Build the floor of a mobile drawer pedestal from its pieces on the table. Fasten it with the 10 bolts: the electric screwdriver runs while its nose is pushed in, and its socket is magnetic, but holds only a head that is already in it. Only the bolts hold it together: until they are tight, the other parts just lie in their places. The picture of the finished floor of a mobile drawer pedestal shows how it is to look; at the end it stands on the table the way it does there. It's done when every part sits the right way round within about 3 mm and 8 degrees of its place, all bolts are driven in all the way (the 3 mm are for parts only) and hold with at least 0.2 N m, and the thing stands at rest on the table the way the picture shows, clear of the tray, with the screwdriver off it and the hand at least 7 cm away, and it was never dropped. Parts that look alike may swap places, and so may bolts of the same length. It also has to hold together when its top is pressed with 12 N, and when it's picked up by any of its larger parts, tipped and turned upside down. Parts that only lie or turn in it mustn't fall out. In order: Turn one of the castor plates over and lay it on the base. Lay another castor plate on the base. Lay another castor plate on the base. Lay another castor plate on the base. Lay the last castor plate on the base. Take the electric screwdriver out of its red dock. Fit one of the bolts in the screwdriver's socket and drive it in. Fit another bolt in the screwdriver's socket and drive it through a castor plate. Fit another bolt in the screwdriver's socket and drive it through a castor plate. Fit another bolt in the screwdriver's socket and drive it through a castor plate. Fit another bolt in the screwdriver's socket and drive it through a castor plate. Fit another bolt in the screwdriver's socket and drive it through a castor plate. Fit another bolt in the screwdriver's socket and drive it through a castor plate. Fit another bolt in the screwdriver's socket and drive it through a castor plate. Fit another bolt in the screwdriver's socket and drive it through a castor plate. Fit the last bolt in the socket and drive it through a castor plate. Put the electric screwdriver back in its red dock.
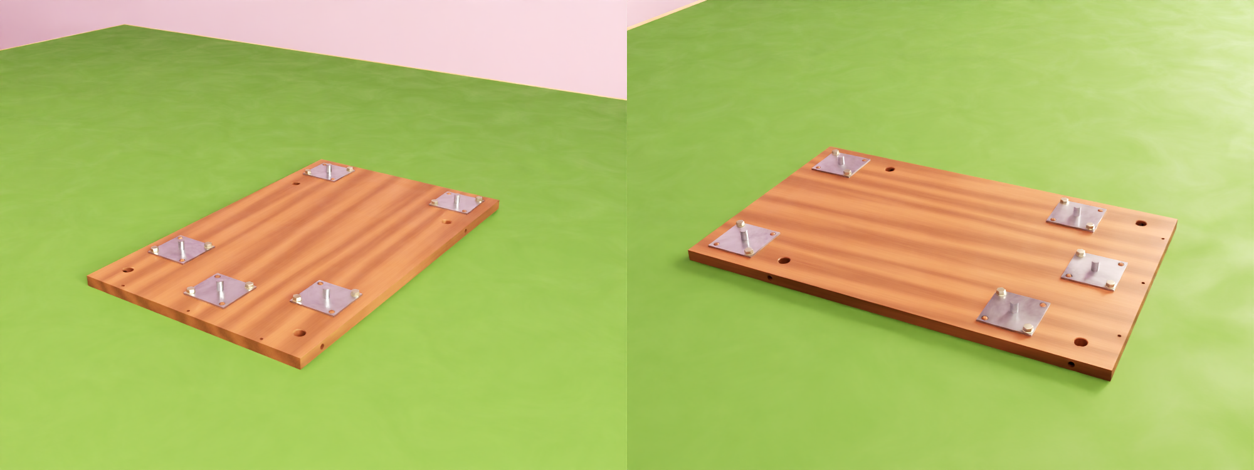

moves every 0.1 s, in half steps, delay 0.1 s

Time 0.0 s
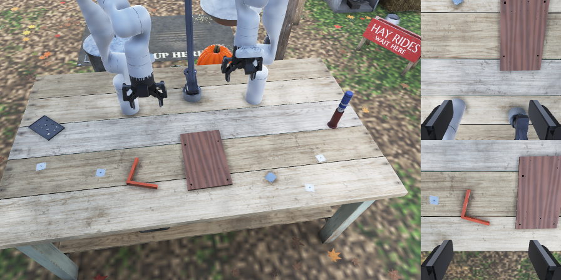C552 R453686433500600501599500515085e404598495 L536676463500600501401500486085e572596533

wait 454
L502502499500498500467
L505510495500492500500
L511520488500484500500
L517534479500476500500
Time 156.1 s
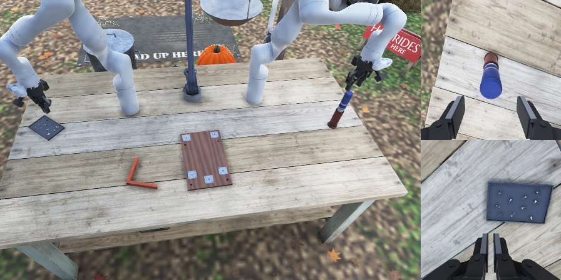C552 R326737479500600499413500549006e390608471 L668708495500600501412500453062e592615484

R454504534501504502500
R464504527500504500500
R472502518
R482502511500502500500
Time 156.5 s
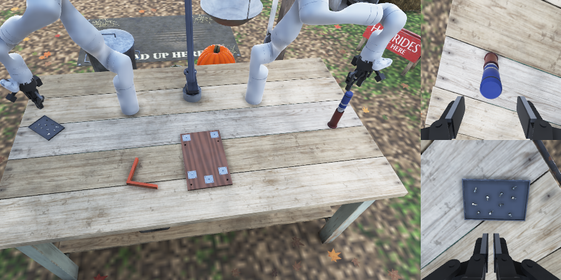C552 R318738485500600499415500552006e380611470 L668708495500600501412500453062e592615484

R491500505
hold
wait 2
R500498500
hold
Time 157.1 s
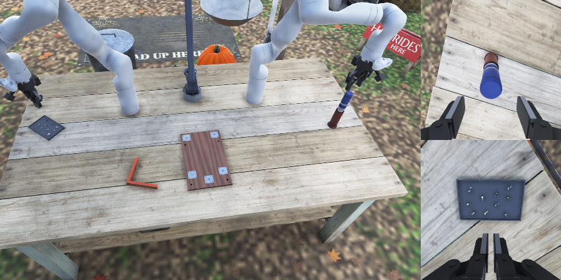C552 R315738487500600499415500553006e377612470 L668708495500600501412500453062e591615484

hold
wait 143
R501506498
R503516495500502500500
R504530491503502497500
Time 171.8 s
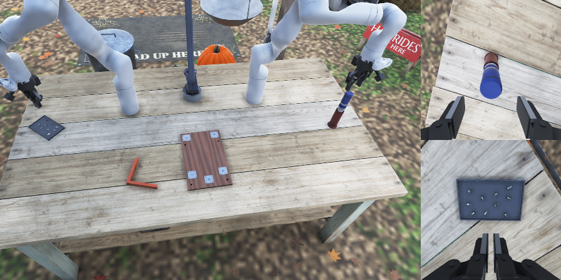C552 R315738486499600499415500553006e377612470 L668708495500600501412500453062e591615484

R504542486505502496500e481530462
R505552482505504496500
R506554484507504496500
R504554484507504496500
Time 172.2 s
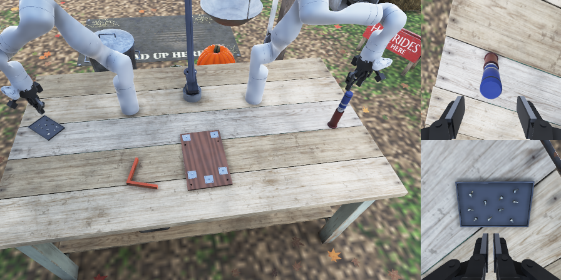C552 R316747484502600502416500555006e373617463 L668708495500600501412500453062e592615484

R502554485507504496500
R501552489507506496500
R502548491505504496500
R501538496503504497500e484532473
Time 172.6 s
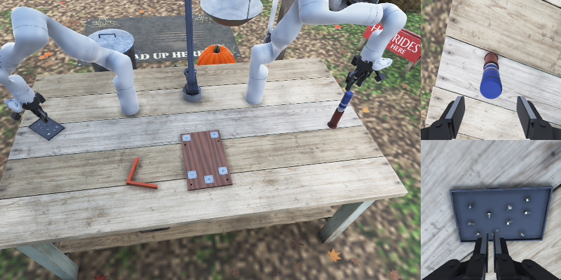C552 R317759481506599508418500557006e368626455 L668708495500600501412500453062e592615484

R501526498
R501514498502500499500
hold
R500500500500500500500
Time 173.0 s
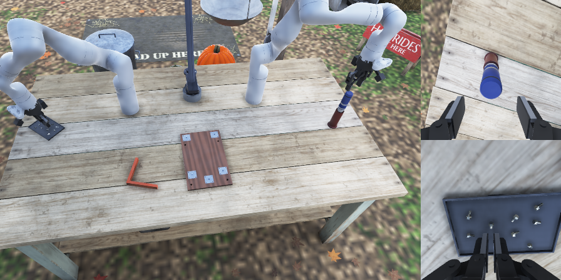C552 R317765480508599510419500559006e365632450 L668708495500600501412500453062e592615484

hold
hold
hold
hold
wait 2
